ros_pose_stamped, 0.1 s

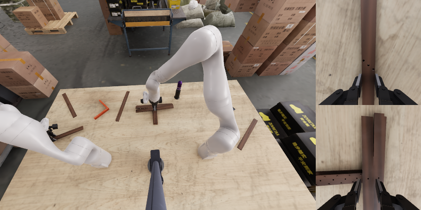R 408 -16 61, 13 0 -99, 99 0 13, 33. L 223 696 36, -1 0 -100, -93 -37 1, 27. Camera -89 -5 814, 56 -4 -83, -7 -100 0
right_pose: {position: {x: 0.4084, y: -0.0157, z: 0.0605}, orientation: {x: 0.704, y: 0.707, z: 0.048, w: 0.045}}
right_gripper: {position: 0.0328}
left_pose: {position: {x: 0.2229, y: 0.6960, z: 0.0361}, orientation: {x: 0.829, y: -0.560, z: -0.001, w: 0.003}}
left_gripper: {position: 0.0273}

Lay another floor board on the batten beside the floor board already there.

right_pose: {position: {x: 0.4091, y: -0.0218, z: 0.0925}, orientation: {x: 0.705, y: 0.705, z: 0.075, w: 0.016}}
right_gripper: {position: 0.0378}
left_pose: {position: {x: 0.2254, y: 0.6880, z: 0.0640}, orientation: {x: 0.826, y: -0.563, z: 0.003, w: 0.011}}
left_gripper: {position: 0.0180}
